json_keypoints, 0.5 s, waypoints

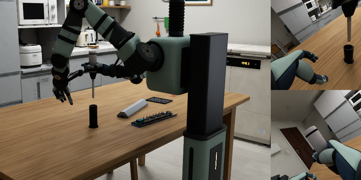R 442 161 1064, 12 99 2, 98 -13 12, 0, tips 15 47 100, 18 60 105, 4 35 102, -9 42 98. L 441 277 924, -6 -37 -93, -99 17 0, 55, tips 13 -6 104, 20 -73 105, 6 -73 105, -9 -34 55. Base. Camera -766 1222 1326, 63 -74 -23, -76 -65 1
{"right": {"points": [427.1, 41.7, 1061.1, 432.1, 162.0, 1062.7, 451.8, 159.5, 1065.2], "thumb": [14.6, 47.2, 99.6], "index": [17.8, 59.9, 105.0], "middle": [3.8, 35.4, 101.5], "ring": [-9.5, 42.2, 98.3]}, "left": {"points": [448.7, 321.8, 1035.3, 404.2, 283.0, 924.2, 478.4, 270.5, 924.4], "thumb": [13.0, -5.5, 104.5], "index": [20.1, -73.4, 105.2], "middle": [5.6, -73.3, 105.0], "ring": [-8.6, -33.8, 55.5]}, "base": [0.0, 0.0, 0.000]}

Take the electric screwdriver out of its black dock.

{"right": {"points": [431.2, 40.6, 1043.4, 436.2, 160.8, 1045.4, 455.9, 158.3, 1047.9], "thumb": [16.6, 74.2, 81.6], "index": [18.0, 55.6, 104.2], "middle": [5.7, 21.9, 93.1], "ring": [-9.4, 42.0, 98.2]}, "left": {"points": [448.6, 321.8, 1035.3, 404.2, 283.1, 924.2, 478.2, 270.6, 924.3], "thumb": [13.0, -5.4, 104.5], "index": [20.1, -73.6, 105.2], "middle": [5.6, -73.5, 105.0], "ring": [-8.6, -34.0, 55.1]}, "base": [-0.1, -0.1, 0.000]}
